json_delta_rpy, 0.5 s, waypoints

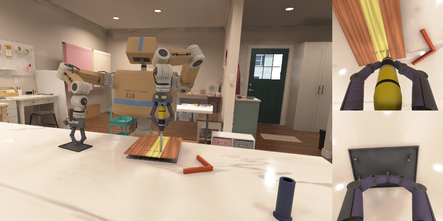R 429 -226 10, 10 -3 -99, -28 -96 0, 0, tips 0 -7 129, 0 7 129. L 460 251 175, 0 1 -100, 9 100 1, 25, tips 0 21 146, 0 -21 146. Base. Camera 1324 480 378, -96 -23 -16, -24 97 4

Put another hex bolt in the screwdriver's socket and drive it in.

{"right": {"position": {"x": -0.1, "y": 0.0, "z": 0.0}, "thumb": {"thumb_x": 0.0, "thumb_y": 1.7, "thumb_z": -0.8}, "index": {"index_x": 0.0, "index_y": -3.6, "index_z": -1.8}}, "left": {"position": {"x": -0.7, "y": -0.2, "z": -4.8}, "grip": 0.08, "thumb": {"thumb_x": 0.0, "thumb_y": -23.7, "thumb_z": -10.5}, "index": {"index_x": 0.0, "index_y": 32.8, "index_z": -16.0}}}
